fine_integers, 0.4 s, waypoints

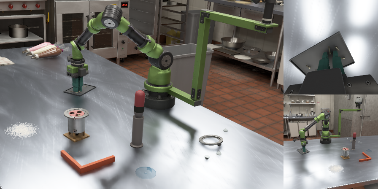R 264 -294 15, 0 0 -100, 99 17 0, 13. Camera 1037 1230 657, -57 -74 -36, -81 59 6
26427,-29384,1504,-20230,-24005,39,1340

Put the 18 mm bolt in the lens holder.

26432,-29384,1554,-20232,-24002,70,44
